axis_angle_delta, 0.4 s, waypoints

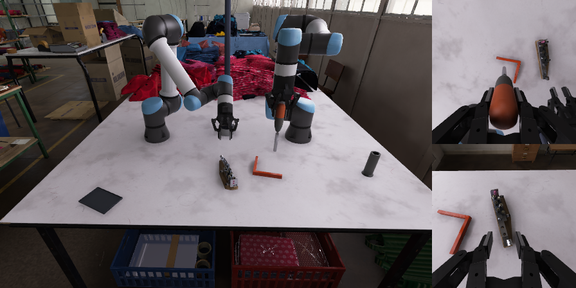R 306 -12 152, 69 0 -73, -1 -100 -1, 40. L 407 206 313, 2 1 -100, -4 -100 -1, 35. Camera 1267 -17 686, -85 -3 -52, -3 100 -1

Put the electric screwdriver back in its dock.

right position: -2.7 0.0 2.5; rotation: -0.37 0.42 -0.83 0.4
left position: 0.0 9.2 1.0; rotation: 0.97 0.25 0.06 0.5; gripper: 2.6
